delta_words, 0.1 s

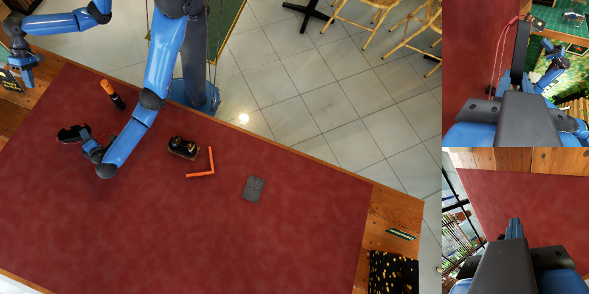R -749 985 580, -10 77 -63, 13 64 76, 0. L -497 1018 372, -60 33 73, -23 -95 23, 23. Base. Camera 1154, 7 95 31, 100 -7 0

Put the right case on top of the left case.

R right 23 up 4 away 18 tipnear 7 ccw 2 tipright 2 open 19 L left 10 up 14 away 11 tipaway 8 ccw 3 tipright 2 close 23 B500500500
